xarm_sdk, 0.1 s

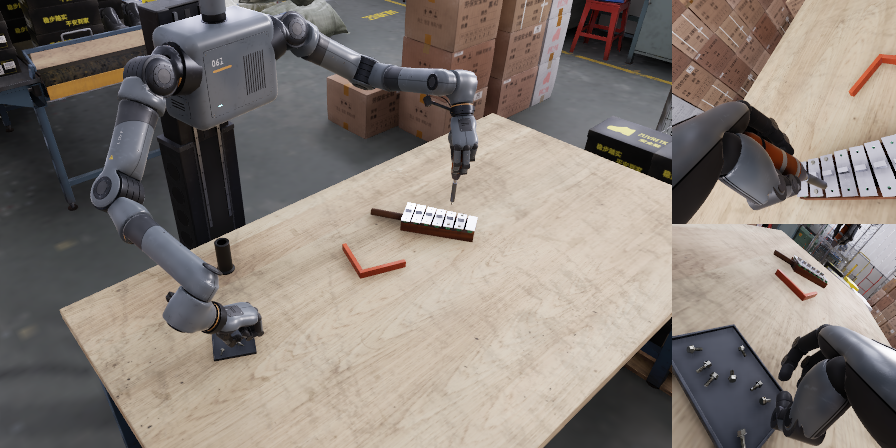R 508 -373 32, -3 11 -99, 17 98 10, 3, tips 17 32 108, 25 60 109, 6 44 75, -13 40 67. L 605 334 199, 1 3 -100, -71 70 1, 21, tips 17 -27 123, 25 -65 124, 6 -65 125, -14 -43 56. Base. Camera 1246 -891 991, -53 60 -59, 75 66 -1
right.set_servo_cartesian([507.6, -373.1, 32.4, 174.0, -2.5, 170.2])
right.set_gripper_position(29)
right.move_thumb(17.0, 32.4, 108.0)
right.move_index(25.1, 60.2, 109.1)
right.move_middle(5.6, 44.0, 74.8)
right.move_ring(-13.1, 40.4, 66.5)
left.set_servo_cartesian([605.1, 334.5, 198.8, 179.2, 1.6, -134.6])
left.set_gripper_position(189)
left.move_thumb(16.5, -27.3, 123.4)
left.move_index(25.2, -65.5, 123.9)
left.move_middle(5.6, -64.9, 124.7)
left.move_ring(-13.5, -42.6, 56.5)
base.move(0.0, 0.0, 0.0)

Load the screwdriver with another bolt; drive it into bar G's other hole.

right.set_servo_cartesian([508.2, -374.6, 22.5, 174.0, -2.5, 170.9])
right.set_gripper_position(27)
right.move_thumb(17.1, 32.9, 107.9)
right.move_index(25.4, 60.2, 109.1)
right.move_middle(5.6, 44.0, 74.2)
right.move_ring(-13.2, 40.4, 66.7)
left.set_servo_cartesian([604.9, 335.9, 189.9, 179.1, 1.7, -134.6])
left.set_gripper_position(57)
left.move_thumb(20.1, -58.3, 111.4)
left.move_index(25.2, -51.4, 119.8)
left.move_middle(4.6, -48.0, 116.7)
left.move_ring(-13.4, -42.3, 56.8)
